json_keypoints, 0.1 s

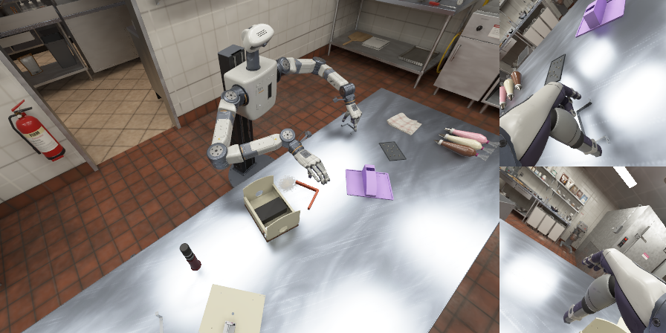R 657 -297 229, 56 -15 -82, 79 -21 58, 96, tips 15 -9 124, 21 101 126, 4 102 125, -12 103 122, -28 102 104. L 538 351 37, 0 0 -100, -93 38 0, 67, tips 15 9 124, 15 -102 125, 6 -44 75, -10 -40 66, -22 -39 60. Base. Camera 903 -958 1075, -47 47 -75, 76 65 -7
{"right": {"points": [590.2, -278.5, 327.3, 611.1, -284.7, 195.9, 702.6, -308.8, 262.5], "thumb": [15.1, -9.0, 124.0], "index": [21.4, 101.0, 125.8], "middle": [3.8, 102.4, 125.4], "ring": [-12.0, 102.8, 121.5], "little": [-28.1, 101.7, 103.8]}, "left": {"points": [538.0, 351.0, 157.0, 497.4, 367.0, 37.0, 577.8, 334.4, 36.9], "thumb": [15.1, 8.8, 124.0], "index": [14.9, -102.0, 124.9], "middle": [6.2, -43.7, 74.6], "ring": [-9.9, -40.3, 66.3], "little": [-21.6, -39.0, 59.6]}, "base": [0.0, 0.0, 0.000]}

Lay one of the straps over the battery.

{"right": {"points": [590.2, -278.5, 327.3, 611.0, -284.7, 195.8, 702.7, -308.8, 262.6], "thumb": [14.7, -9.6, 124.1], "index": [21.4, 102.4, 125.3], "middle": [3.9, 102.5, 125.3], "ring": [-11.9, 102.6, 121.5], "little": [-27.9, 101.1, 104.1]}, "left": {"points": [536.3, 351.3, 144.5, 495.5, 367.4, 24.6, 576.2, 334.7, 24.3], "thumb": [15.1, 9.4, 124.2], "index": [15.1, -102.7, 125.0], "middle": [6.3, -43.3, 75.2], "ring": [-10.0, -39.7, 66.2], "little": [-21.5, -39.1, 59.8]}}
